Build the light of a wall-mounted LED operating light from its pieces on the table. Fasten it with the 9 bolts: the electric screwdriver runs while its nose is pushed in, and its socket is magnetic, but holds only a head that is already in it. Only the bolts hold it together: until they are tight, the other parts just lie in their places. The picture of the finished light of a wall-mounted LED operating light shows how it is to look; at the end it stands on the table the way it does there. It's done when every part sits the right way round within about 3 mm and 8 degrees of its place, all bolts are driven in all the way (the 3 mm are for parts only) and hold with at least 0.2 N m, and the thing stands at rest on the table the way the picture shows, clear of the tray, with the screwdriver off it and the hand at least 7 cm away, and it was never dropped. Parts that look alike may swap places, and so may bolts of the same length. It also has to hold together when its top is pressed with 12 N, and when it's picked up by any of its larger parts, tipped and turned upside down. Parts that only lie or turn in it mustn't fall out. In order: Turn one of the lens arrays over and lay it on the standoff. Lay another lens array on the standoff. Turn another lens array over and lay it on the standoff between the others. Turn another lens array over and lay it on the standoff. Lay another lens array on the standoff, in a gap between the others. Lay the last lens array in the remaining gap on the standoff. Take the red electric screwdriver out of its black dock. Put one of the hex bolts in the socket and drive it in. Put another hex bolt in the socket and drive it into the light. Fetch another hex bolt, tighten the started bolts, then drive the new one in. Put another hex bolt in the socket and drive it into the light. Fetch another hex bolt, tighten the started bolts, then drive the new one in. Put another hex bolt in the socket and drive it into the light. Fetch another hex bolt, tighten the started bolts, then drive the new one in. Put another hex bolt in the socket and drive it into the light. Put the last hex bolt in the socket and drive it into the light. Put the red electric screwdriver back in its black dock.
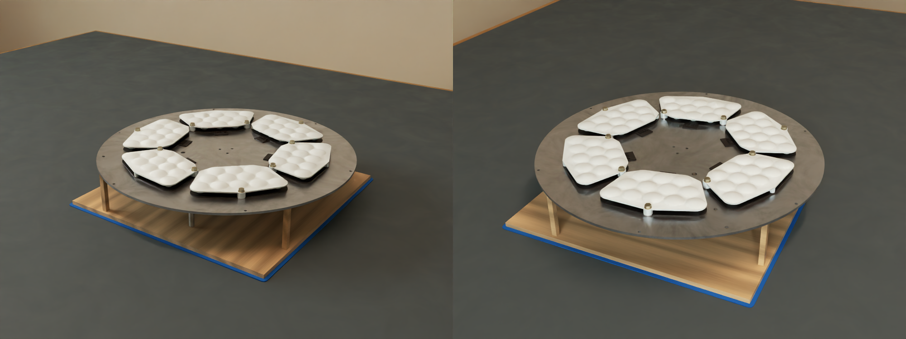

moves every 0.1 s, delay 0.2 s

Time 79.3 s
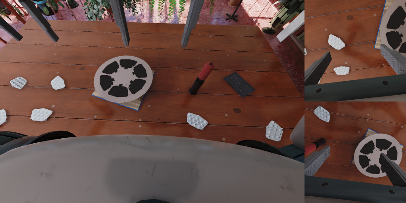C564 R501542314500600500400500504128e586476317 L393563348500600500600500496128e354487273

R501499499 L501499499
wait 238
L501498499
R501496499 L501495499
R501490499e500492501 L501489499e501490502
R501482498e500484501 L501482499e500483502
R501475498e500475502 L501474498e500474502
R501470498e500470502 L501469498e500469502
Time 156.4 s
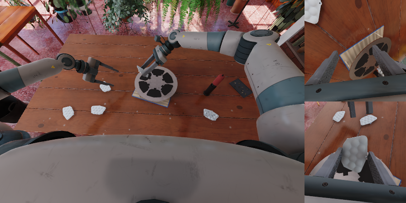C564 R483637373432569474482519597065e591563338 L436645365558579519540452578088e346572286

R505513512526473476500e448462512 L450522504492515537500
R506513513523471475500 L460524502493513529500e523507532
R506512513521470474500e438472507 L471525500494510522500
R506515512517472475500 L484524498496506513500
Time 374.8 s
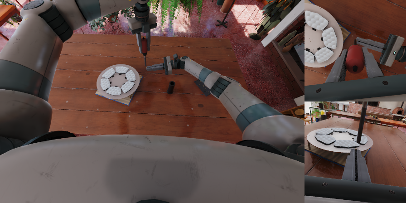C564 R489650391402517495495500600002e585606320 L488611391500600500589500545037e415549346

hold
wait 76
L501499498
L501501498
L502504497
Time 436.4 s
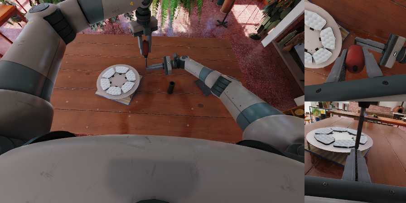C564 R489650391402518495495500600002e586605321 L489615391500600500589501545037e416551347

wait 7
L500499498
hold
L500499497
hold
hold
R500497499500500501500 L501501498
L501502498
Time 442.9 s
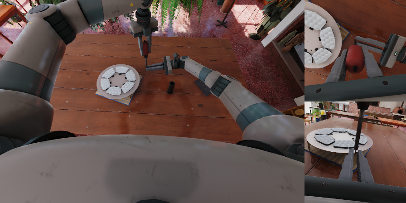C564 R489649391402517495495500600010e586605321 L489615390500600500589500545037e416551347

R546505490499500486500 L482487483
R556506486499501481500 L472490475
R564507483498501477500 L463496467
R568508480498501475500e560459491 L457500461
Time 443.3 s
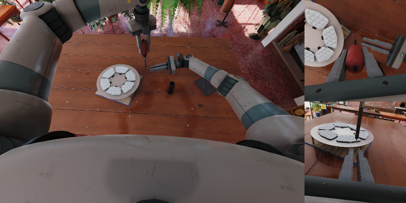C564 R496650390403523495495501600010e595602319 L487612389500600500589500545037e413550346

R570508478498501475500 L453503457
R570509477498502474500 L451504455e447503476
R570509477498502474500e543454490 L451504455
R571508478498502474500 L452504455
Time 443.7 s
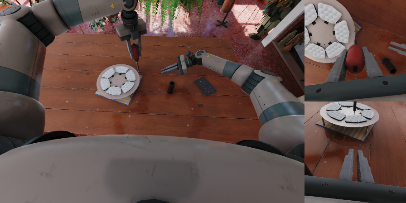C564 R519653384413550496497504600010e615590316 L474611377500600501589500545037e397550340

R572507479498502474500 L455504459
R573508479499502474500 L459509463
R573508479499502474500 L468513470
R574507479499503474500e522462490 L478514478
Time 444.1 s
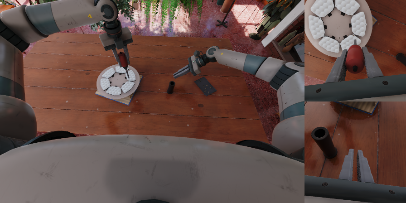C564 R542656378431572497502506600010e630575312 L458613363500600501589500545037e380550331

R574507479499503474500 L488513487
R575506480499503473500 L495510493
R574505480499503473500
R573505480500503474500
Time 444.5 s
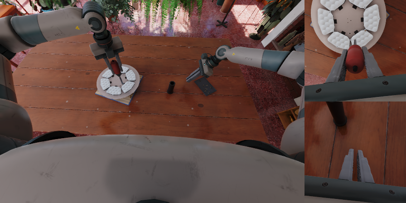C564 R566659371455589498507506600010e639562307 L450617356500600500589500545037e371552324

R569506481500503475500
R562508484500503477500
R549512487500502482500e501494499
R534514492500502487500
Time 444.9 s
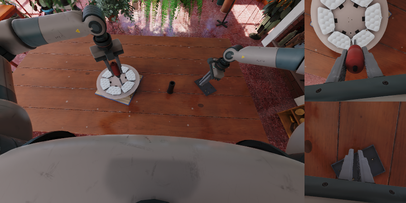C564 R587661366479598499512503599010e644554302 L449619355500600500589500545037e370553324

R519514495
R508511497500500496500
R502506498
hold
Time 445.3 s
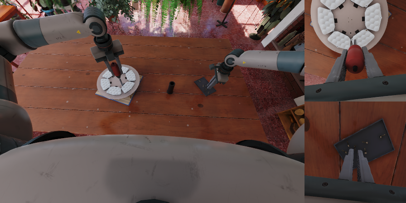C564 R603666362498600500515501599010e645554301 L449620355500600500589500545037e371554324

hold
hold
hold
hold
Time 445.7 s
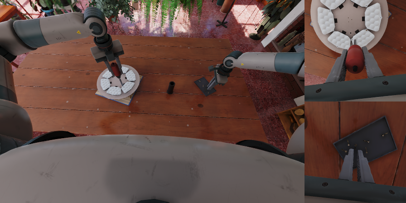C564 R604668362500600500514500599010e644555302 L449620355500600500589500545037e371554324

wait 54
R499501500 L498499498
R499503500 L496500496
R498506500 L493502495
R497507500 L492502495
R498507500 L492503496
R499506500 L494503497
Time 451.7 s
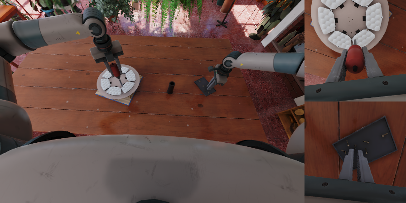C564 R604669362500600500514500599010e644555302 L449621354500600500589500545037e370554323

R500504500 L497503497
R500502500500500500497 L499502498
L500501499
R499500499 L500500499
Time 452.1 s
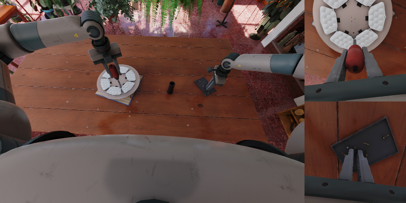C564 R603671362500600500514500599010e643557303 L447622354500600500589500545037e368555322

R498500498
R497500497
R497500496
R498500497
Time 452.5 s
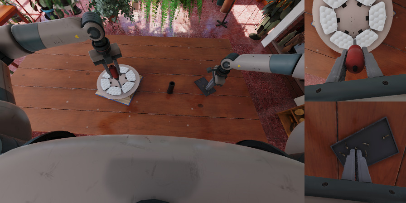C564 R603672362500600499514501599003e643557303 L447623354500600500589500545037e368555321

hold
hold
R500499499500500500495
hold
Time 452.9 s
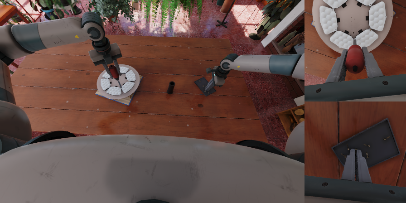C564 R603672362500600499514501599003e643557303 L447623353500600500589500545037e368555322

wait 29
L500499499
L499500499
hold
hold
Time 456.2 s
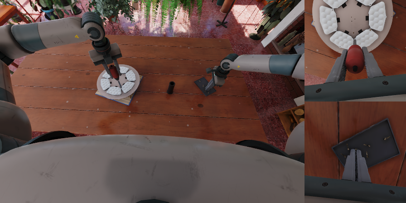C564 R603672362500600499514501599002e643557303 L447623354500600500589500545037e368555322

hold
hold
hold
hold
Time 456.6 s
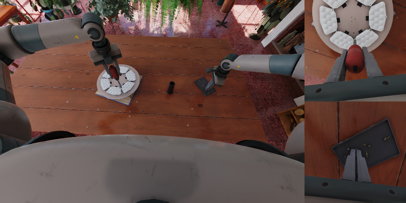C564 R603672362500600499514501599002e643557303 L446623354500600500589500545037e368555321

hold
hold
hold
hold
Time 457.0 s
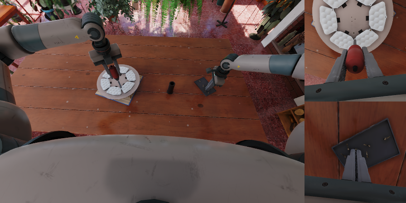C564 R603672362500600499514501599002e643557303 L446624354500600500589500545037e368555321

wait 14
L500499499
L500499500500500499500
L500500500
L499500500
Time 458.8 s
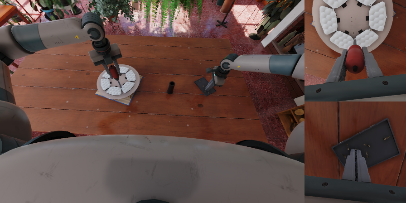C564 R603672362500600499514501599002e643557303 L446624354500600500589500545037e368555321

L499501499
L499502499
hold
hold
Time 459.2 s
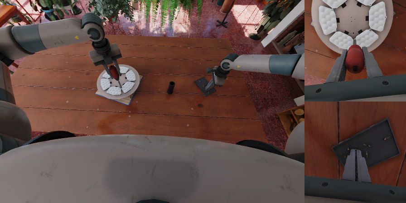C564 R603672362500600499514501599002e643557303 L446624354501600499589500545037e368556321

hold
hold
hold
hold
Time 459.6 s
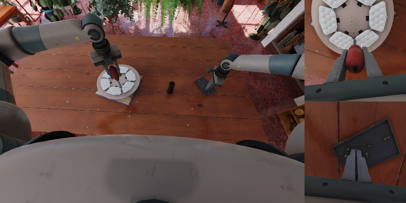C564 R603672362500600499514501599002e643557303 L446625354500600499589500545037e368556321

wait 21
L500499499
R500496499 L500501499
R498491500 L500503499
R493483501500499502500 L500504499
R483477504500499505500 L500505499
R469472506500498510500
R456470509500498515500 L500504499
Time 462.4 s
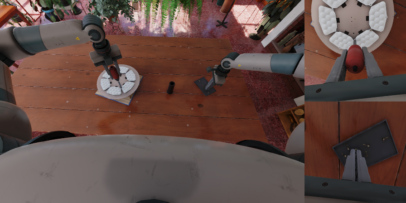C564 R602670362499600500514501599002e643556303 L446625354500600499589500545037e368556321

R445468512499498519500
R437467515499497522500e492501510
R433468517500497524500
R432470517500497524500 L499504499
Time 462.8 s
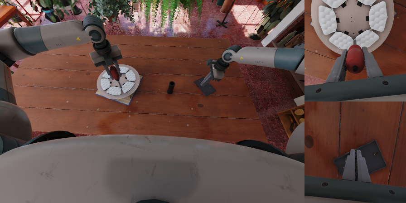C564 R588660366483599499511503599002e643555304 L446626354500600499589500545037e368557322

R431475517500497525500
R430480518501497525500
R428485518501497526500e480528516
R428487518501498526500
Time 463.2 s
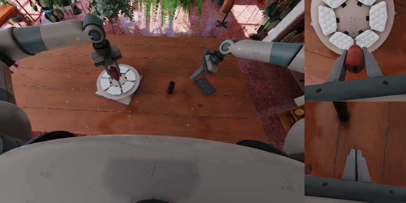C564 R566651371457590497507506600002e640557308 L446625354500600499589500545037e368557321

R427488518501498526500 L500504498
R427489517502498526500
R429491517502498526500
R431494517502498526500
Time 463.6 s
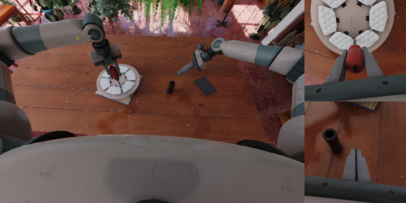C564 R542646377434575496501507600002e633565313 L446625354500600499589500545037e368556321

R431497518502499526500
R431501518502499526500e447554511 L499504499
R431507518502500526500
R434510518502500525500
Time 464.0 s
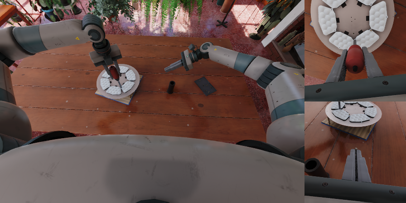C564 R519644383415553494497505600002e621581317 L446625354500600500589500545037e368556321

R439511516502500523500
R447509514502500520500
R460507510502501515500
R474504506501501509500 L500504499
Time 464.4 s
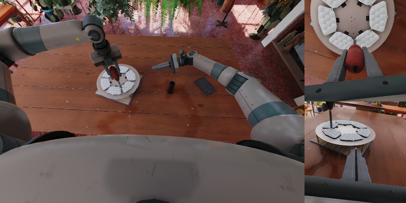C564 R500647389405530494495503600002e600598320 L446625354501600500589500545037e368557321

R487502502501501505500
hold
hold
R500499499
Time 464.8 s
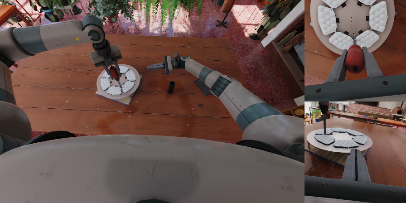C564 R490649392401516495495500600002e586605321 L446626354501600499589499545037e368557321

hold
hold
hold
hold
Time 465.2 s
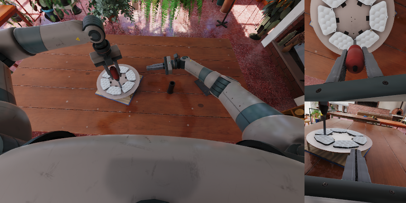C564 R489649392401516495495500600002e585606321 L446626354501600499589500545037e368557321

hold
hold
hold
L500503499
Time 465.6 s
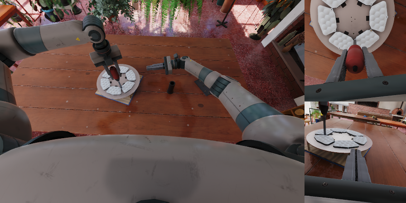C564 R489649392401516495495500600002e585606321 L446626354501600499589500545037e368557321

hold
R500499499
hold
hold
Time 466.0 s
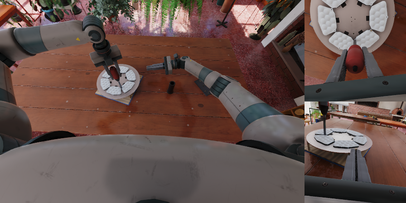C564 R489649392401516495495500600002e585606321 L446626354501600499589500545037e368557321

hold
hold
hold
hold
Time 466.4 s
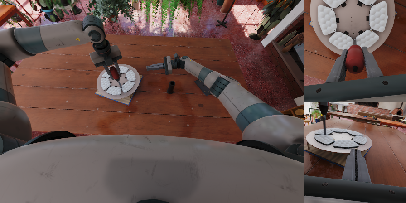C564 R489649392401516495495500600002e585606321 L446626354501600499589500545037e368557321

hold
hold
hold
hold
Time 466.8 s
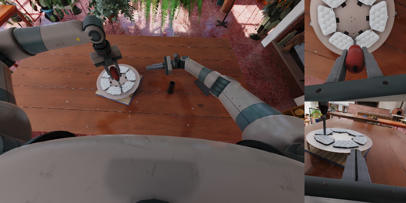C564 R489649392401516495495500600002e585606321 L446626354501600499589500545037e368557321

hold
hold
hold
L500501499
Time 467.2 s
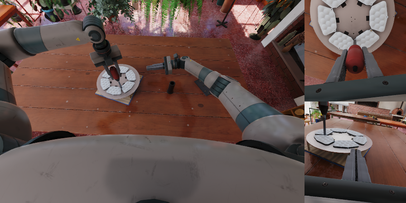C564 R489649392401516495495500600002e585606321 L446626354501600499589500545037e368557321

L500497499
L501493499
L502488501
L504484503
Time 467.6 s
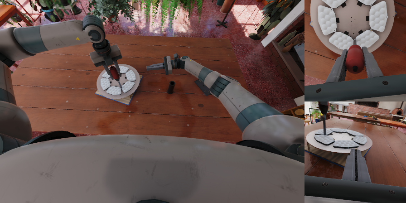C564 R489649392401516495495500600002e585606321 L446626354501600499589500545037e368557321

L511480510
L518483516
L524489522
L526495525
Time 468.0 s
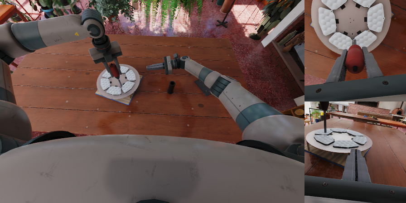C564 R489649391401516495495500600002e585606321 L448621356501600500589499545037e369555322

L523498522
L518498516
L510498508
hold
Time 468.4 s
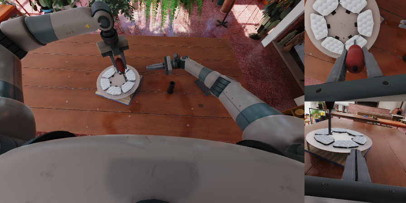C564 R489649391401516495495500600002e585606321 L456620363500600499589500545037e377554328

L502498500
hold
hold
hold
hold
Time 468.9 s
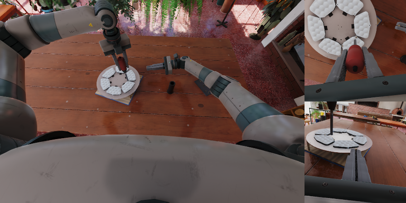C564 R489649391401516495495500600002e585606321 L457620365501600500589500545037e380554330

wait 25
L501500500
L501502502
L501505505500500501500
L501506506
L501506505
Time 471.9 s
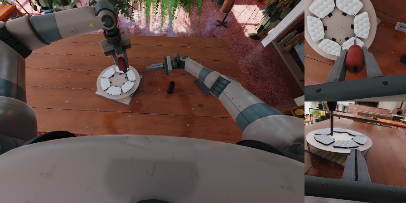C564 R489649391401516495495500600002e585606321 L458620365501600500589500545037e380555330

L501505503
L501504501
L501502499
L501501499
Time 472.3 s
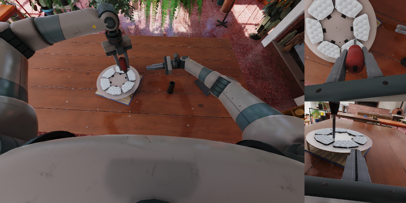C564 R489649391401516495495500600002e585606321 L458623368500600499589500545037e381556331

L500500499
hold
hold
hold
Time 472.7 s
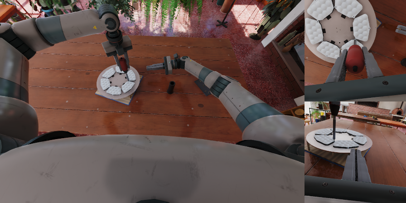C564 R489649391401516495495500600002e585606321 L458624368500600499589500545037e381556331

hold
hold
hold
hold
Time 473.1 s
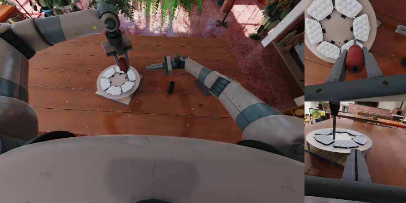C564 R489649391401516495495500600002e585606321 L458624368500600499589500545037e381556331

hold
hold
hold
hold
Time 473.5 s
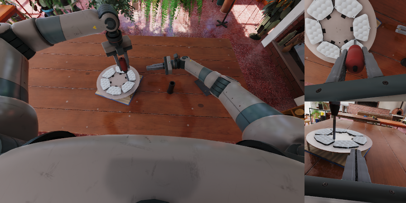C564 R489649391401516495495500600002e585606321 L458624368500600499589500545037e381556331

hold
hold
hold
L501500498
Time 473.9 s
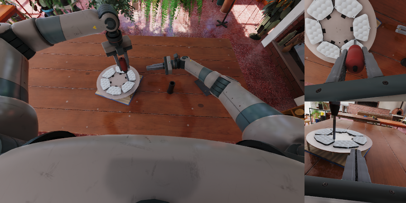C564 R489649391401516495495500600002e585606321 L458624368500600499589500545037e381556331

hold
hold
L501501499
L501502499
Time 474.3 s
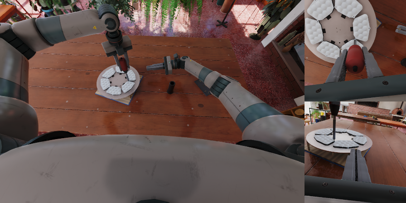C564 R489649391401516495495500600002e585606321 L458624368500600500589500545037e381556331

L501503499
L501504499
L501504498
L501504499
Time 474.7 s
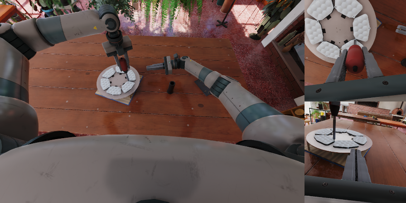C564 R489649391401516495495500600002e585606321 L458624368500600499589501545037e381557331

L500504499
hold
hold
L500503498
